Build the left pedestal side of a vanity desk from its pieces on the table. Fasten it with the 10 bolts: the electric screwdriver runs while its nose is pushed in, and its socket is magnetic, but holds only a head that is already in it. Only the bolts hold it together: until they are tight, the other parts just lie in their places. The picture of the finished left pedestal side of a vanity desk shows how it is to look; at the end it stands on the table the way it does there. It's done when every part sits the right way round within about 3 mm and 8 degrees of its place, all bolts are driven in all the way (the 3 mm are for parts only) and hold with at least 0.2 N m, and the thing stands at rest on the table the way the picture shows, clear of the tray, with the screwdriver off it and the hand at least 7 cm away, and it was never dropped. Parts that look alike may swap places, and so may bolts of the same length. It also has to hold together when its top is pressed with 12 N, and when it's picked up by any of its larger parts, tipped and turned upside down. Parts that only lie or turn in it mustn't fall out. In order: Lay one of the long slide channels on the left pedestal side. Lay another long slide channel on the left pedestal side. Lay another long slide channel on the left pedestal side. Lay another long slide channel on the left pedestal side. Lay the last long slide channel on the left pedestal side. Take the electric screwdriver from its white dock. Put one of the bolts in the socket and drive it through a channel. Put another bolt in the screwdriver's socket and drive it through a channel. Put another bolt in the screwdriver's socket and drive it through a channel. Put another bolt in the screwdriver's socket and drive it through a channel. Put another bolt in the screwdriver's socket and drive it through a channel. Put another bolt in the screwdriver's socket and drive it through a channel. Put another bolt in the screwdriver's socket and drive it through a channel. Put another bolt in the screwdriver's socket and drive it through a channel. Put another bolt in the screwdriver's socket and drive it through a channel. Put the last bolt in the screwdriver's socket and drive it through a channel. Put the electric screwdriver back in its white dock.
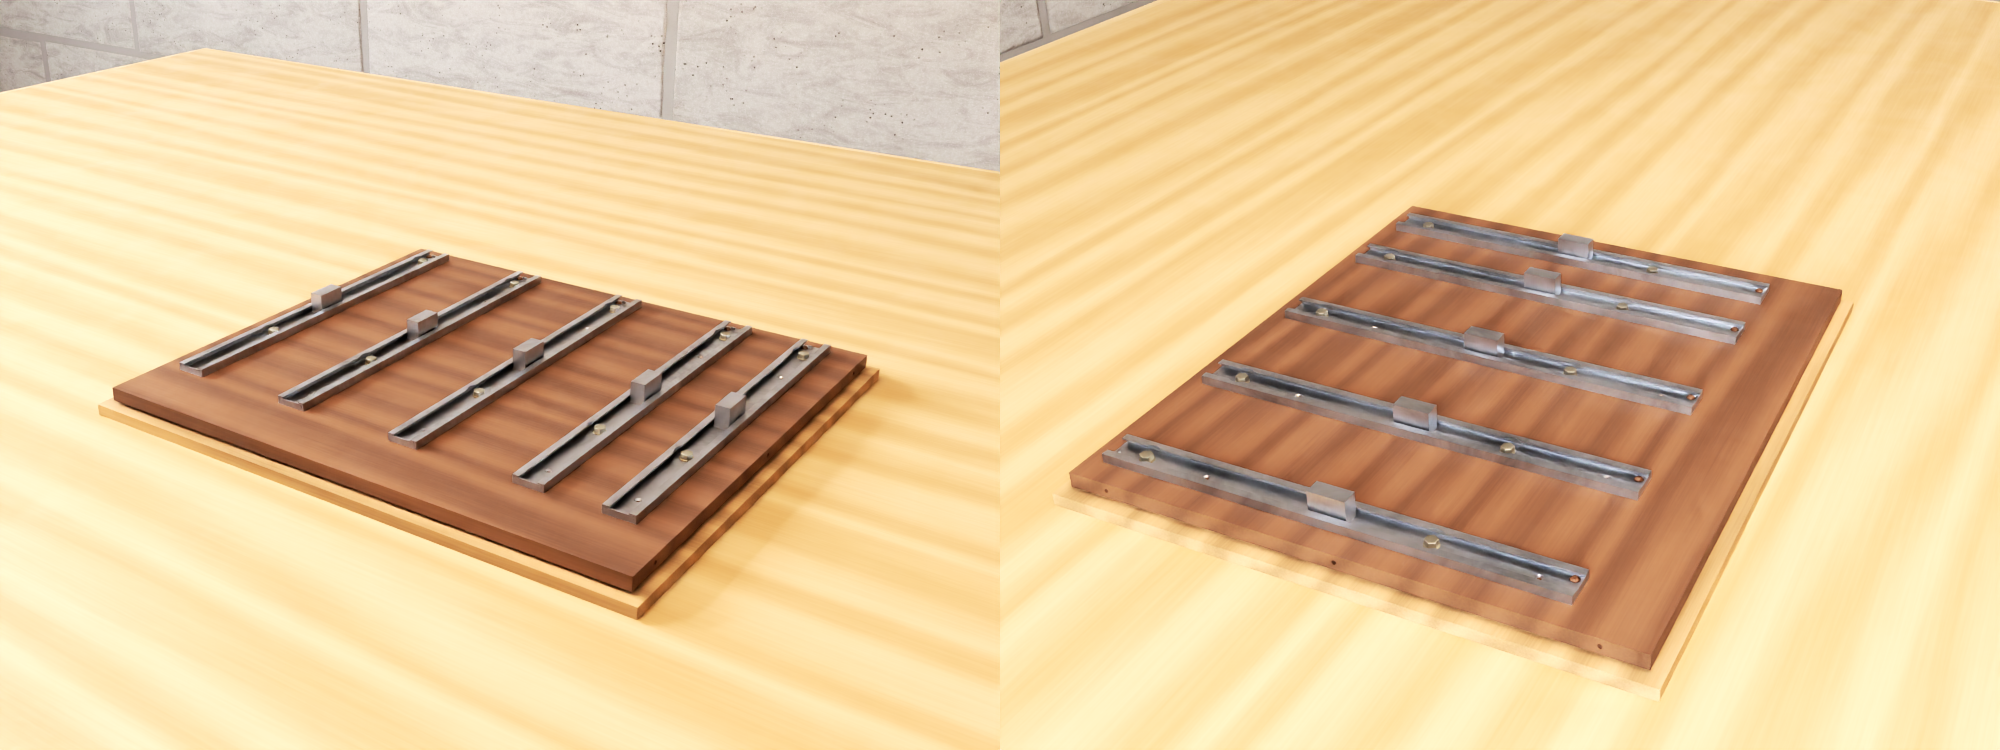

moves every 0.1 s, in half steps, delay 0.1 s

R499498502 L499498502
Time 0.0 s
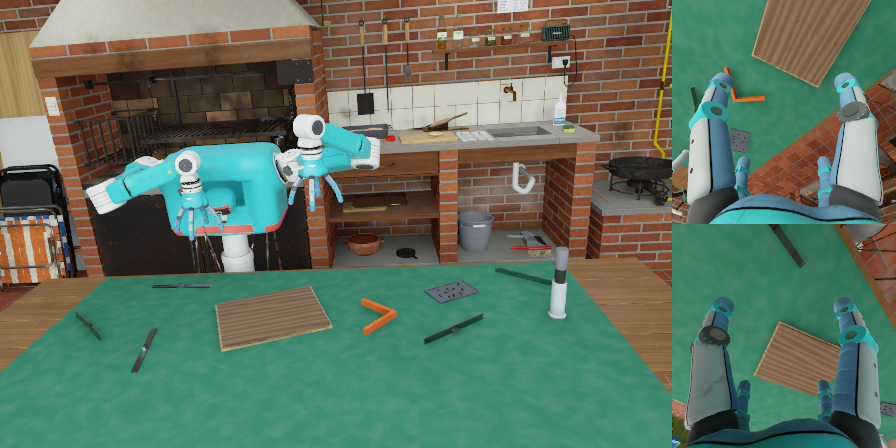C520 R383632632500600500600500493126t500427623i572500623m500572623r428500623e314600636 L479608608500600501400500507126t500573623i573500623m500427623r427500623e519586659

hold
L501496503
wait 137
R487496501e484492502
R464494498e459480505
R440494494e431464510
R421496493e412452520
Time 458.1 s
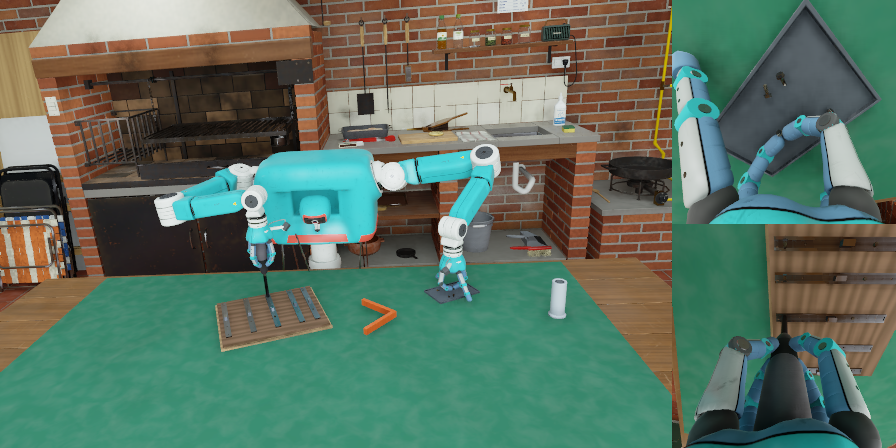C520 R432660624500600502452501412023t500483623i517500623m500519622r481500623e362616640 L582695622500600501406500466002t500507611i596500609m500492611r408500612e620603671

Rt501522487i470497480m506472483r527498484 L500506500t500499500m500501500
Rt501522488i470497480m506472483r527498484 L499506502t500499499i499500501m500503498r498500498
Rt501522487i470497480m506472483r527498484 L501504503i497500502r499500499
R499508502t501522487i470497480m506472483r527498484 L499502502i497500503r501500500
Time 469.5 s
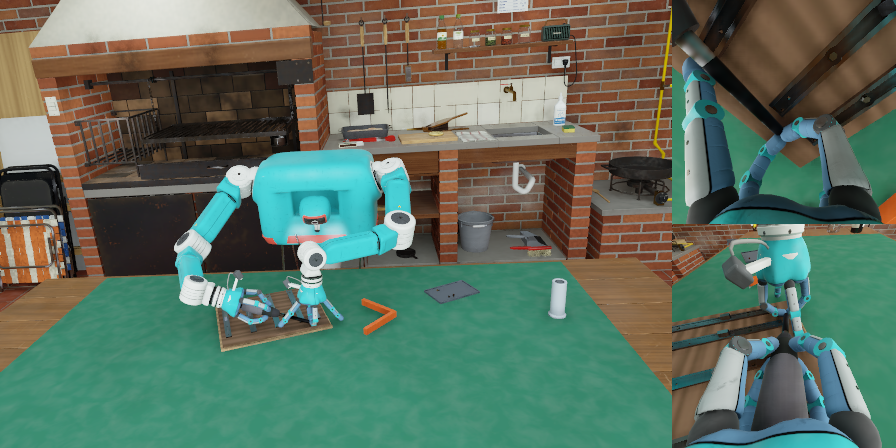C520 R438679579592539504476564427023t500483623i516500623m500519622r481500623e370652647 L470693579492600498473500596000t500505611i591500613m500493611r411500615e539637613

R496494498468486500500t501522487i470497479m506472482r528497483
R490492498485494500500t501522487i469497479m506472482r528497483
R486490498496498500500t501522487i469497479m506472482r528497483
R481492499t501522487i470497479m506472482r528497483
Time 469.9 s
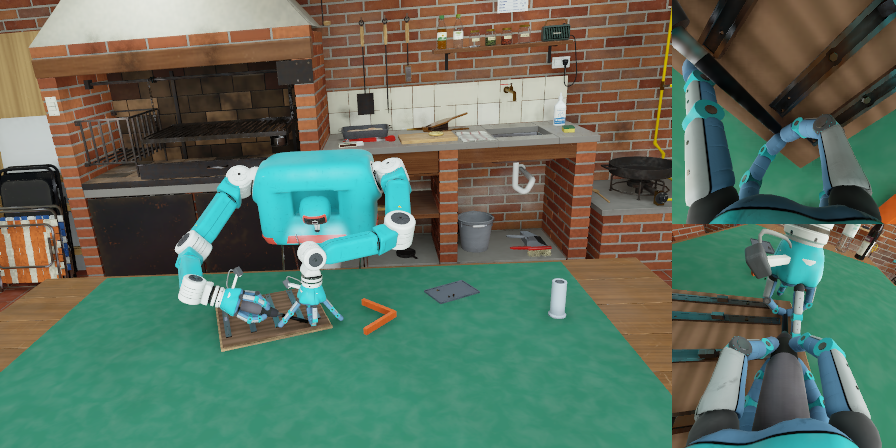C520 R437679578592540503482547414023t500483623i516500623m500519622r481500623e371653647 L470693579491600498473500596000t500505611i591500613m500494611r411500615e539637613

R481492499t501522487i469497479m506472482r528497483
Rt501522487i469497479m506472482r528497483
R496494500t501522487i469497479m506472482r528497483
R499496502t501522487i470497479m506472482r528497483
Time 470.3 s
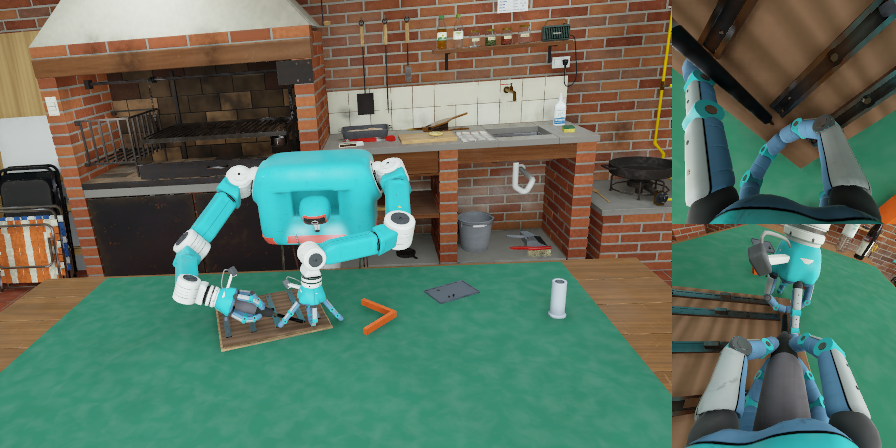C520 R433678577592540503483547414023t500483623i516500623m500519622r481500623e370652647 L470693579492600498473500596000t500504610i591500613m500495610r411500615e539637613

Rt501522487i470497479m506472482r528497483
Rt501522487i469497479m506472482r528497483
Rt501522487i469497479m506472482r528497483
Rt501522487i469497479m506472482r528497483
Rt501522487i470497479m506472482r528497483
Rt501522487i470497479m506472482r528497482
Rt501522487i469497479m506472482r528497483
Rt501522487i469497479m505472482r528497483
Rt501522487i469497479m505472482r528497483
Rt501522487i470497479m505472482r528497482
Rt501522487i470497479m505472482r528497482
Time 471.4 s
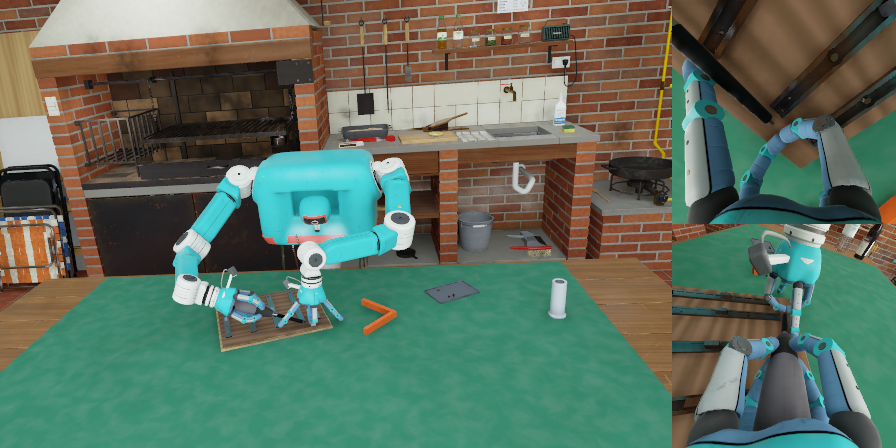C520 R433678577592540503483547414023t500483623i516500623m500519622r481500623e370652647 L470693579492600498473500596000t500504610i591500613m500495610r411500615e539637613

Rt501522487i470497479m505472482r528497482
Rt501522487i469497479m505472482r528497483
Rt501522487i469497479m505472482r528497483
Rt501522487i470497479m505472482r528497482
Rt501522487i470497479m505472482r528497482
Rt501522487i470497479m505472482r528497482
Rt501522487i469497479m505472482r528497482
Rt501522487i469497479m505472482r528497482
Rt501522487i470497479m505472482r528497482
Rt501522487i470497479m505472482r528497482
Rt501522487i470497479m505472482r528497482
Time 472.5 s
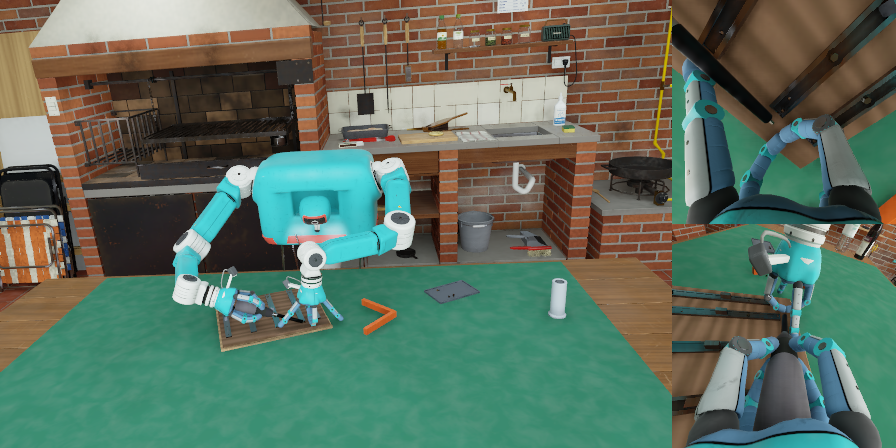C520 R433678577592540503483547414023t500483623i516500623m500519622r481500623e370652647 L470693579492600498473500596000t500504610i591500613m500495610r411500615e539637613

Rt501522487i469497479m505472482r528497482
Rt501522487i469497479m505472482r528497482
Rt501522487i470497479m505472482r528497482
Rt501522487i470497479m505472482r528497482
Rt501522487i470497479m505472482r528497482
Rt501522487i469497479m505472482r528497482
Rt501522487i469497479m505472482r528497482 L501486503t500501500i501500499m500500499r497500497
R499494502t501522487i470497479m505472482r528497482 L505474504t500505500i504500497m500497500
R488484502t501522487i470497479m505472482r528497482 L515454506t500507501i505500495m500494501
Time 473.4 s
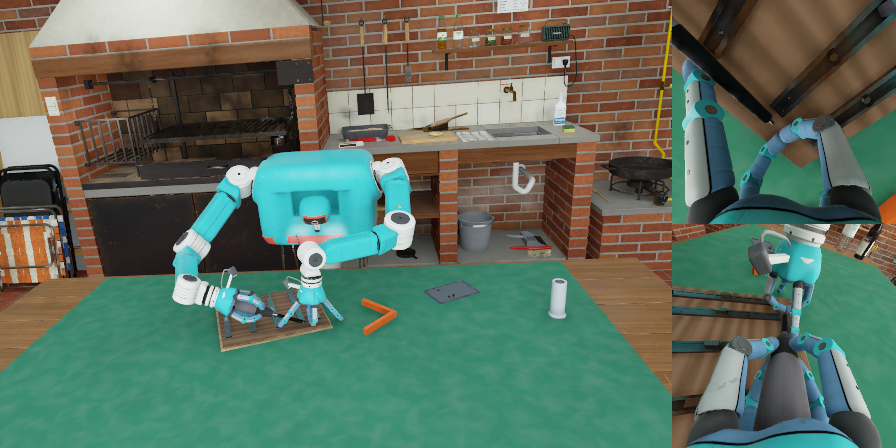C520 R433678577592540503483547414023t500483623i516500623m500519622r481500623e370652647 L470692579492600498473500596000t500504610i591500613m500495610r411500614e539636613

R476470501t501522487i470497479m505472482r528497482 L528442512500498500500t500506501i506500494r496500497
R469456502500500506500t501522487i469497479m505472482r528497482 L548446520503496499500i503500497
R467446506498500514500t501522487i470497479m505472482r528497482 L568460528503492499500i502500498e570496503
R475442509498500532500t501522487i470497479m505472482r528497482 L587476536503488499500t500501500m500499500r497500497
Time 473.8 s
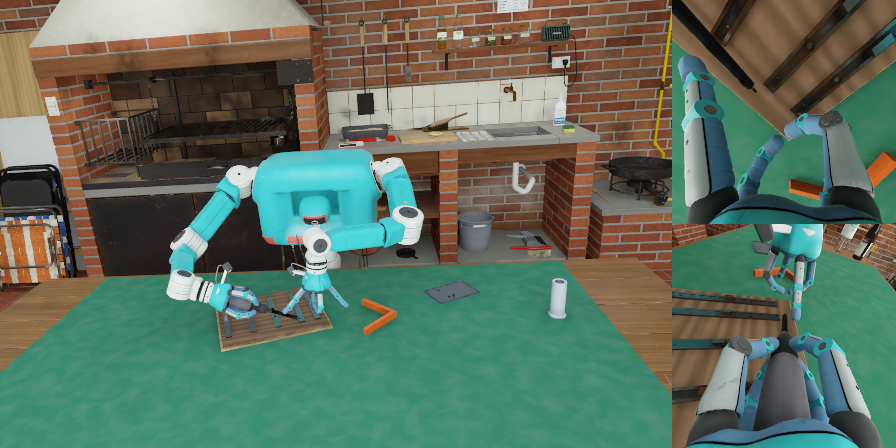C520 R429673577591541503482547414023t500483623i516500623m500519622r481500623e367650647 L476682581492600498472499596008t500511611i592500612m500490611r409500613e547632611

R484444513499500549500t501522487i470497479m505472482r528497482e463424489 L598488541501484498500i505500496r497500497
R489440515500500563500t501522487i469497479m505472482r528497482 L603494543502482496500r497500497
R493440517499500571500t501522487i469497479m505472482r528497482 L603494545503482497500r494500495
R498440516498500573500t501522487i469497479m505472482r528497482 L601496549503482497500
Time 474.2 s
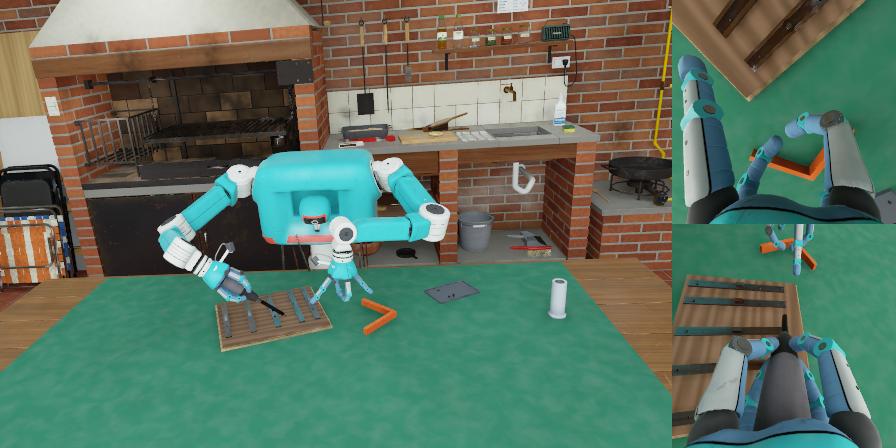C520 R424662580572569503468538413023t500483623i516500623m500519622r481500623e359634645 L496679589493600498461499592009t500512611i594500611m500489611r409500613e568633616

R500440515498500573500t501522487i469497479m505472482r528497482 L601498549503482497500
R500444515499500571500t501522487i470497479m505472482r528497482 L602500547503482497500r498500498
R500452515498498566500t501522487i470497479m505472482r528497482 L603500543503482497500
R500476515499498549500t501522487i470497479m505472482r528497482 L600502542502482496500
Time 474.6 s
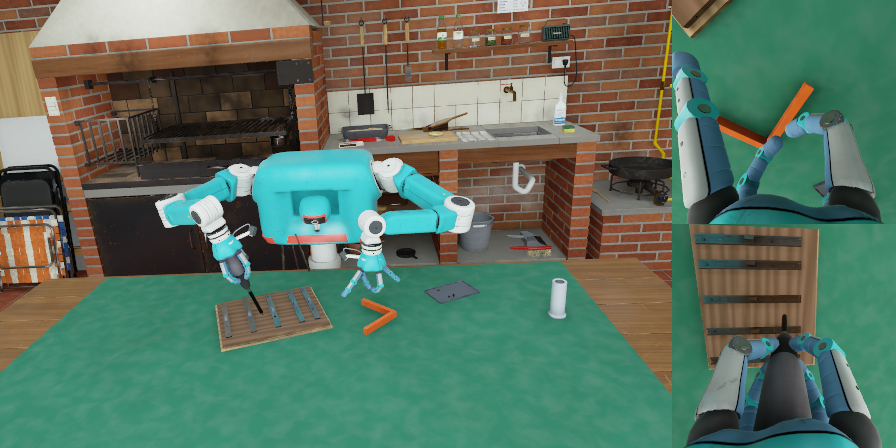C520 R423652582532595502454517413023t500483623i516500623m500519622r481500623e365614638 L516679598495600499451498587009t500512611i596500609m500489611r404500608e589631626

R500496511498500532500t501522487i470497479m505472482r528497482 L596502544502482496500
R499510508500500515500t501522487i470497480m505472482r528497483 L596500544502482496500r498500498
R500512504500500504500t501522487i470497480m505472482r528497483 L600498542502482496500
R501508503t501522487i470497480m505472482r528497483 L603498543503482497500
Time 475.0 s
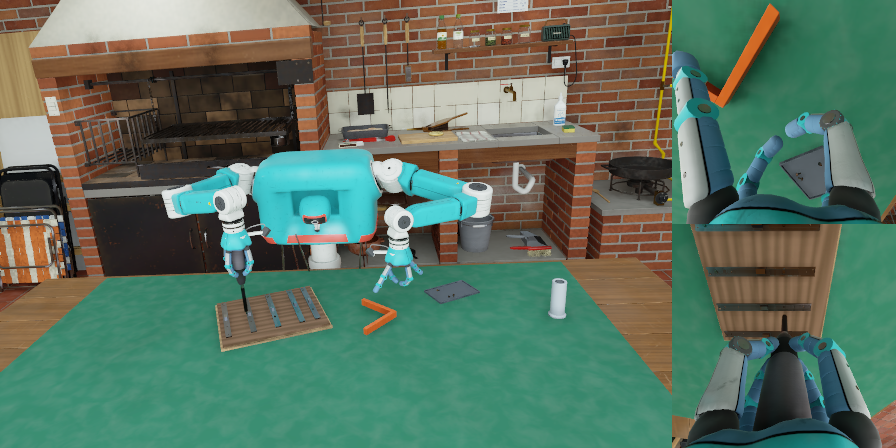C520 R422650585499600501452501413023t500483623i516500623m500519622r481500623e371608634 L540680608498600500438499578009t500512611i596500609m500489611r405500610e606624642

Rt501522487i470497480m505472482r528497483 L602502547502484496500
R501496503t501522487i470497480m505472482r528497483 L593510543501486498500
Rt501522487i470497480m505472482r528497483 L575518533501488498500
Rt501522487i470497480m505472482r528497483 L555530525501492498500
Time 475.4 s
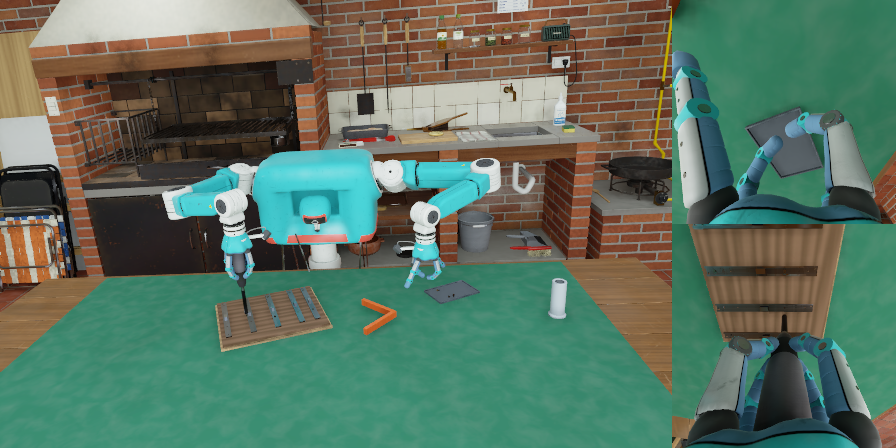C520 R422652585499600502451501413023t500483623i516500623m500519622r481500623e371609634 L562681617500600501428499570009t500512611i596500609m500489611r405500610e617610661

Rt501522487i470497480m505472482r528497483 L541538517
Rt501522487i470497480m505472482r528497483 L526534511
Rt501522487i470497480m505472482r528497483 L515524506
Rt501522487i470497480m505472482r528497483 L505512504
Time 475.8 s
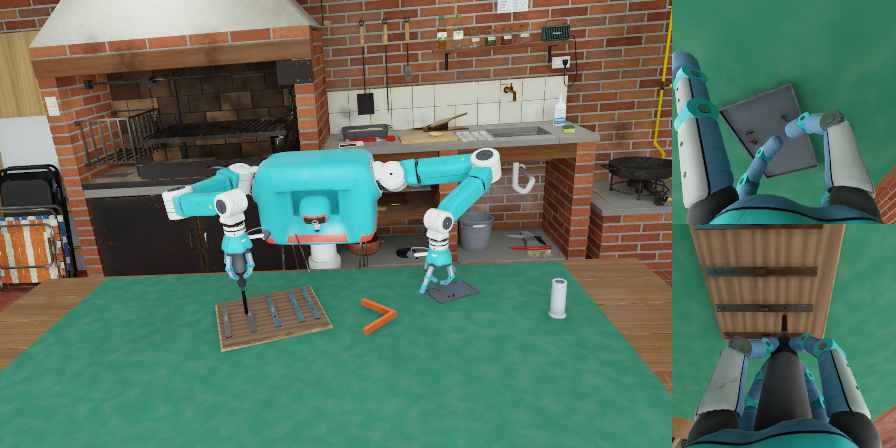C520 R422652585499600502452501413023t500483623i516500623m500519622r481500623e371609634 L571689621500600501426500567009t500512611i596500609m500489611r405500610e619606667

Rt501522487i470497480m505472482r528497483
Rt501522487i470497480m505472482r528497483
Rt501522487i470497480m505472482r528497483
Rt501522487i470497480m505472482r528497483
Rt501522487i470497480m505472482r528497483
